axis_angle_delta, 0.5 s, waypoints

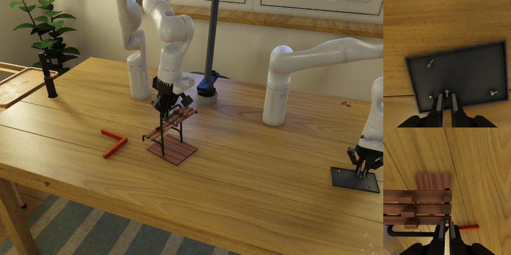R 469 7 210, -7 -20 -98, 95 -30 -1, 6. L 312 679 30, 0 0 -100, -6 -100 0, 11. Camera 1344 449 814, -77 -30 -57, -36 93 -1

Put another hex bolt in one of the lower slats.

right position: 0.0 0.0 -0.1; rotation: 0.65 0.76 0.00 0.1; gripper: 0.0
left position: 0.0 0.0 -0.3; rotation: -0.04 0.07 1.00 0.4
